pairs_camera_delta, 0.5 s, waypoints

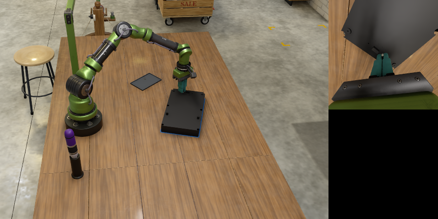R 90 -103 1923, -3 79 61, -76 38 -53, 6. Camera 1902, 3 -79 -61

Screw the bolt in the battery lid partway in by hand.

position x=+2 y=+1 z=+2 rotation rx=-0.3 ry=+9.0 rz=+6.9 grip=-6
